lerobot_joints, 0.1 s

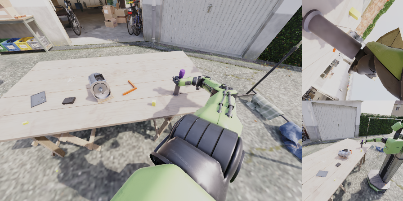R joints -15 69 37 78 -26, 398 -659 132, 97 -23 -5, 23 97 -7, 0, tips 10 57 120, 19 43 117, 6 47 74, -9 35 62. Torso joints 629. Base. Head -48 50. Camera 102 -58 620, 43 -48 -77, -74 -67 0
{"j1.pos": -14.9, "j2.pos": 69.0, "j3.pos": 37.1, "j4.pos": 78.0, "j5.pos": -26.5, "grip.pos": 0, "thumb_x.pos": 9.6, "thumb_y.pos": 57.1, "thumb_z.pos": 120.3, "index_x.pos": 19.1, "index_y.pos": 42.8, "index_z.pos": 117.4, "middle_x.pos": 5.6, "middle_y.pos": 47.0, "middle_z.pos": 74.2, "ring_x.pos": -9.3, "ring_y.pos": 34.8, "ring_z.pos": 62.3, "t1.pos": 629.4, "forward.pos": 0.0, "left.pos": 0.0, "turn_left.pos": 0.0, "pan.pos": -48.0, "tilt.pos": 49.9}

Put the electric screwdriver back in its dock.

{"j1.pos": -15.3, "j2.pos": 69.1, "j3.pos": 37.5, "j4.pos": 77.7, "j5.pos": -26.4, "grip.pos": 0, "thumb_x.pos": 23.5, "thumb_y.pos": 83.0, "thumb_z.pos": 105.3, "index_x.pos": 21.1, "index_y.pos": 33.6, "index_z.pos": 112.1, "middle_x.pos": 5.8, "middle_y.pos": 45.2, "middle_z.pos": 71.9, "ring_x.pos": -9.3, "ring_y.pos": 36.8, "ring_z.pos": 60.8, "t1.pos": 629.5, "forward.pos": 0.3, "left.pos": 0.0, "turn_left.pos": 0.0, "pan.pos": -47.9, "tilt.pos": 50.0}
